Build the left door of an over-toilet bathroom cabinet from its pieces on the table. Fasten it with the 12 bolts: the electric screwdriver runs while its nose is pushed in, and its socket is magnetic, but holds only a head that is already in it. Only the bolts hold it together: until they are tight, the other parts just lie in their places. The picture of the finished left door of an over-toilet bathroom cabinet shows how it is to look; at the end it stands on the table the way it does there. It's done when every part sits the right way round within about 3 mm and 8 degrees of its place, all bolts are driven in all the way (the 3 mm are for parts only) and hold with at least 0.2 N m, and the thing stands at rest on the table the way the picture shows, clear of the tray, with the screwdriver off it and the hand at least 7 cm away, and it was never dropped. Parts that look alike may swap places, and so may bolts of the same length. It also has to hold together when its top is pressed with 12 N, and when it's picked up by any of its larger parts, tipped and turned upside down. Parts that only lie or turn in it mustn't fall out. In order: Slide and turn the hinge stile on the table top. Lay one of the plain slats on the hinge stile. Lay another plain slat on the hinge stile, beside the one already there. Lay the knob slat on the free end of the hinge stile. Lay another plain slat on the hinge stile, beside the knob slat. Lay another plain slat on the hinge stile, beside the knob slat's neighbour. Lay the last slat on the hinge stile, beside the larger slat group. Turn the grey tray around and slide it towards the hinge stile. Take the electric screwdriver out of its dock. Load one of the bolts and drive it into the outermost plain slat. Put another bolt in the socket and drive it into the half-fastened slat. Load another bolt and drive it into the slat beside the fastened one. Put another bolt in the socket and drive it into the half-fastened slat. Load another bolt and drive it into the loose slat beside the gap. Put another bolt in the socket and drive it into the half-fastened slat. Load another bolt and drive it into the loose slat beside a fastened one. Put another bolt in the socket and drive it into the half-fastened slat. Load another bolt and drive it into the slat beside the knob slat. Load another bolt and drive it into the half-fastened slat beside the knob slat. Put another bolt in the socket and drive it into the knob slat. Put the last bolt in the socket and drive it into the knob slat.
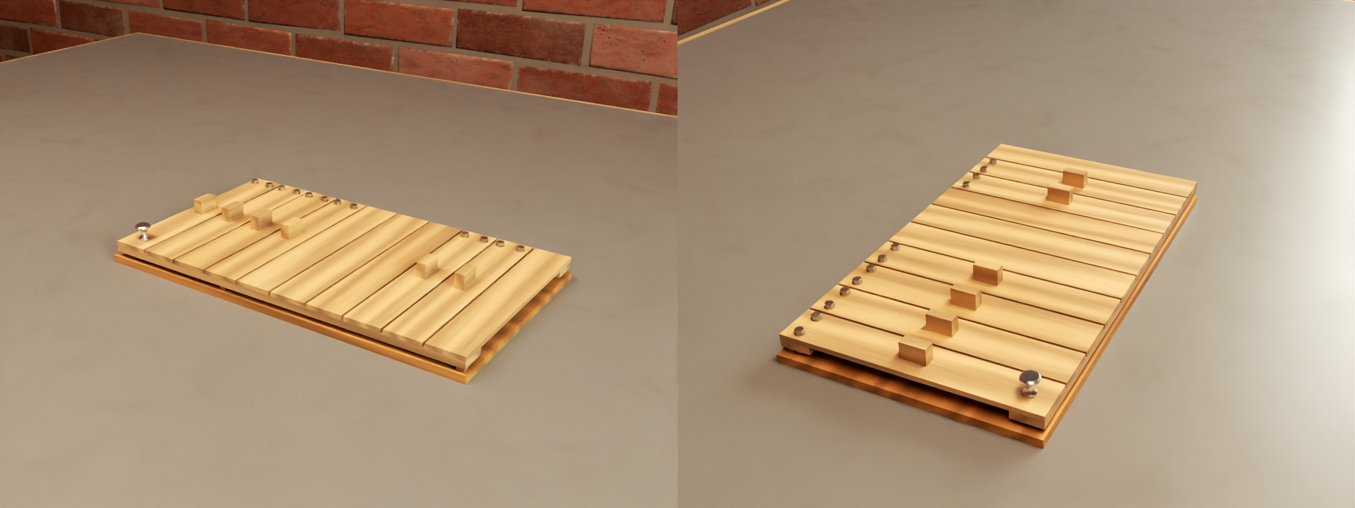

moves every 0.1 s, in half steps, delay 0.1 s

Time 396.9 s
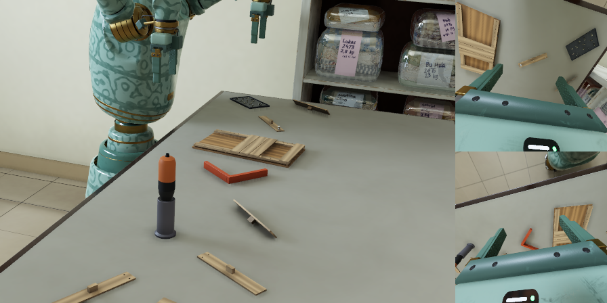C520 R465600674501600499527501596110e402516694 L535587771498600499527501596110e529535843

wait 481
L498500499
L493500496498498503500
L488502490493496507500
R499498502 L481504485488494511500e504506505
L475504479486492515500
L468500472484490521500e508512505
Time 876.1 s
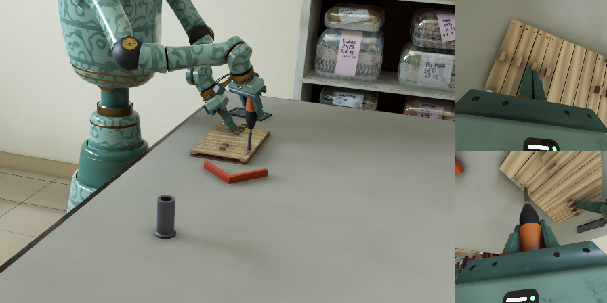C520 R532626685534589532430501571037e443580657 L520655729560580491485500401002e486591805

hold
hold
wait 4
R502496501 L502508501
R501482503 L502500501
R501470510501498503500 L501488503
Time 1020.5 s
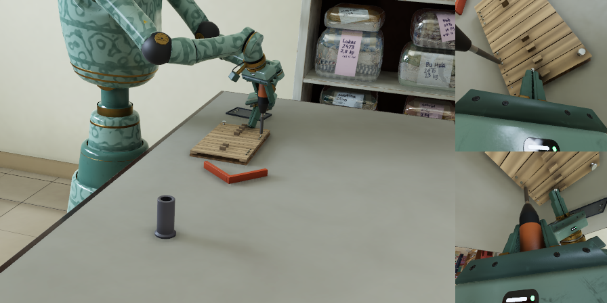C520 R543624723534588532430502571037e460578673 L532654737469574441446538575002e490588805

R483468511501494491500 L498474503502500501500
R468474524503488485500 L495464504
R450482537505484477500 L490466515504504505500
R440484544506482473500 L488476533507508512500
R434488550505480470500 L484488547511510517500
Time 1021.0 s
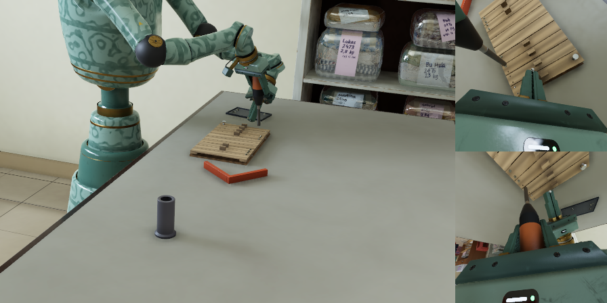C520 R537619727541584536425508566037e454581669 L531648739468575442447536577002e489590808

R433490552505478470500 L482494553514510519500
R433488554508478469500 L480498556516512520500
R433484554508478469500 L480500556516512520500
R433484554506478468500 L479500553514512519500
R430486552505478470500 L479500551512510518500
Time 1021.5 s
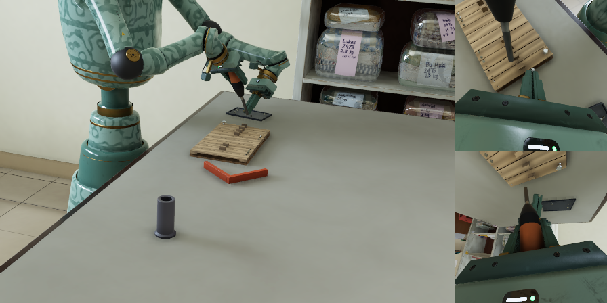C520 R518615743556565551419530550037e435591665 L526647754449574457450516585002e493587812

R429488549507478471500 L480500545512510515500
R431490548507480471500 L485500538510508514500
R442496545506482473500 L489498528508506510500
R458502542505484477500 L491500525507504507500
R481512533503490485500 L495500516504504505500
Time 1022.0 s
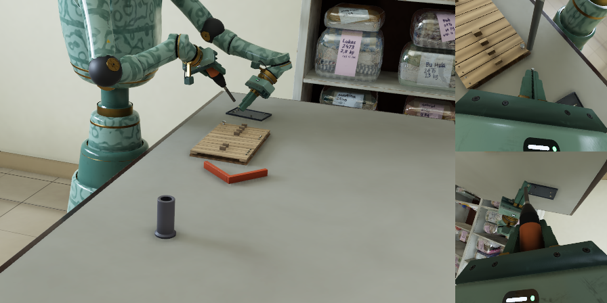C520 R502613755560548564421548538037e423595665 L522647764438571467455503589002e495586813

R504520519502496494500
R511516509
L497500501
R500500500
hold
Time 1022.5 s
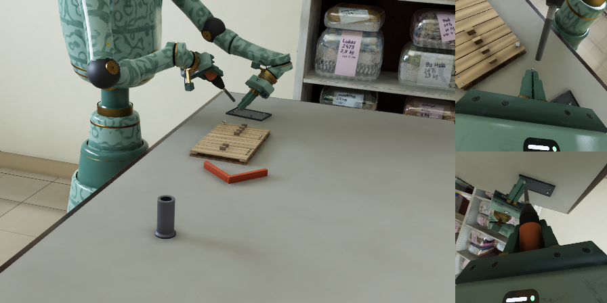C520 R501617760560543567422552535037e423597668 L522647766436571469457501590002e495585813

hold
hold
L500498500
hold
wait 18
L500498500501500498509
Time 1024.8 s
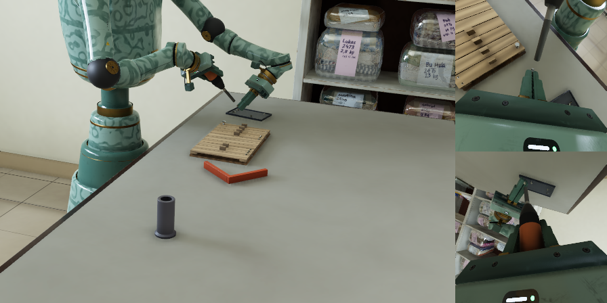C520 R501617760560544567422552535037e423597668 L522647766436571469457501590002e495585814

L497496501503500495500
L493492500504500491500
L491488499506500487500
L489486498507500486500
L489488498505500489500
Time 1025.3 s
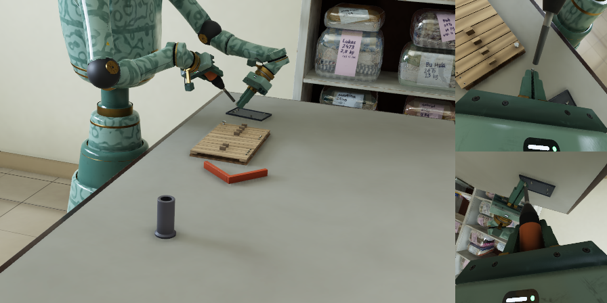C520 R501617760560544567422552535037e423597668 L520645766444578472457501590002e491589819

L491486496503500495500
L491486496
L492488495500500500500
L490488493
L488486492497500505509
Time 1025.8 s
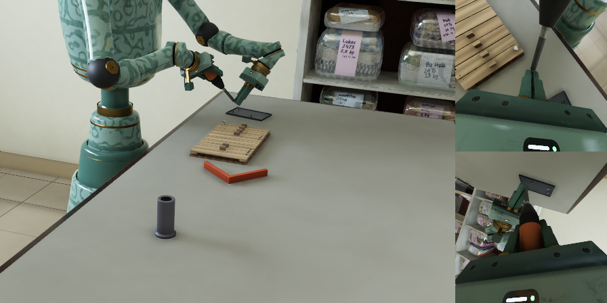C520 R501616760560544567422552535037e423597667 L519642765446580474457500590003e490591821

L488488492492500516500
L490492493486500525500
L493496493490500520500
L495496492
L494494494
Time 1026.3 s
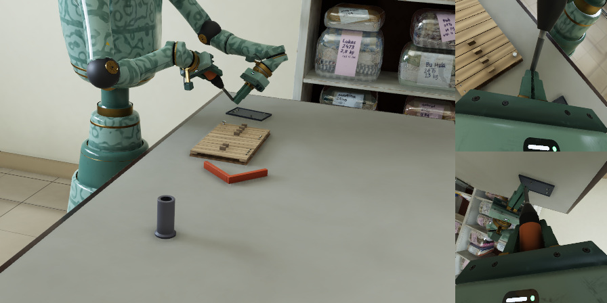C520 R501616760560544567422552535037e422597667 L517641764437572470457499590003e492589819

L495494497496500502500
L497494498
L496496495
L501498496
L502502497
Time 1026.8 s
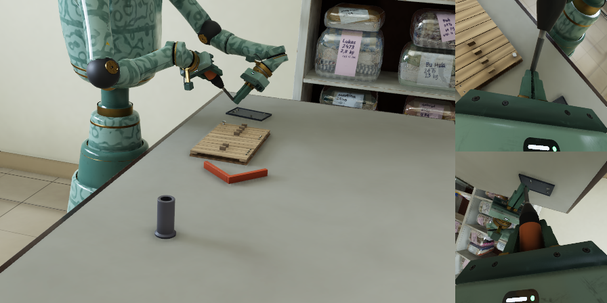C520 R501616760560543568422552535037e422596667 L517641765437571470457500590003e492589819

L506502499
L506504502
hold
hold
hold
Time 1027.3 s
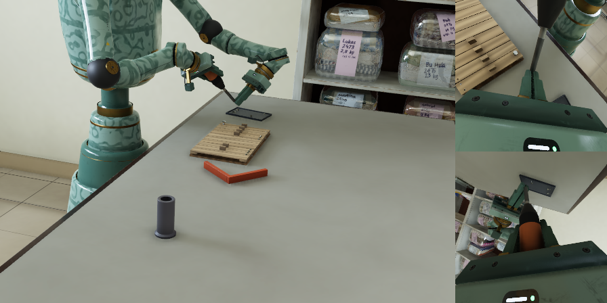C520 R501617760560543567423552536037e423597668 L518642765436571469457500590003e493588818

L499500502
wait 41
L498500499500500500514
L498500499500500500508
R497496501
R497494501 L503496502
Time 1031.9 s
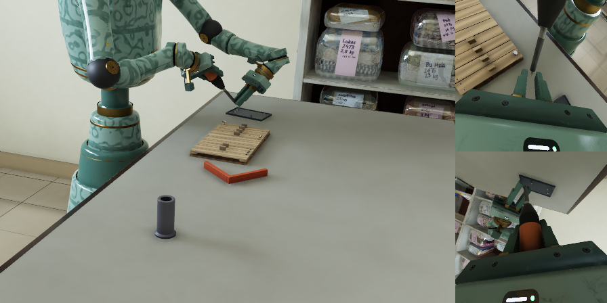C520 R501617760560544567422552535037e423597668 L518642765436570469457500590014e493588818

R494492498 L507490504
R489486495 L513486506
R484480492 L519482508501498498500e508492498
R491480485499502502500 L523482513505492496500
R507484478497506508500 L521488519510486492500
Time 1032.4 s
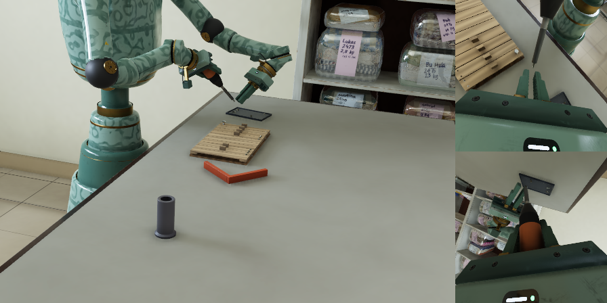C520 R499614758560544567422552536037e421596666 L522639766437571469456500590011e495586819

R526492471497510515500 L521494526515480488500
R541500470497512519500 L522498531516476487500
R552504465496516521500 L526502534519474486500
R557504463495518523500 L526508536519472486500
R558504462495518526500 L526510536519472486500
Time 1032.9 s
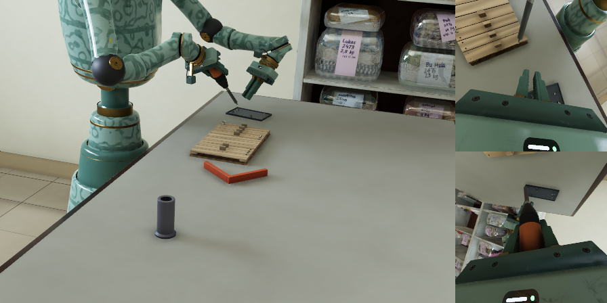C520 R507613751559554560419542542037e428593665 L528639773450581468440494580011e494588827

R559502464495516526500 L525512535519474486500
R558500466494516524500 L525514535519474486500e485510519
R555500467495518523500 L525516535520472484500
R555500464495518523500 L523518534520472484500
R555500464495518526500 L523516534518474483500
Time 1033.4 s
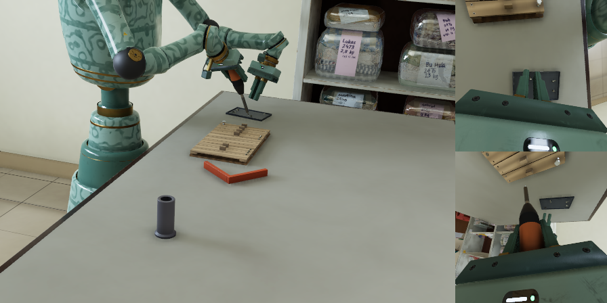C520 R523615742553570548419524553037e442588666 L536643782470592474421491560011e490590833

R555498464495518526500 L525518535519474486500
R552498465494518524500 L529522536519472486500
R550500463495516523500 L528526535520472484500
R549500465496516521500 L525528535520474484500
R540508471495514518500 L521526533517476485500
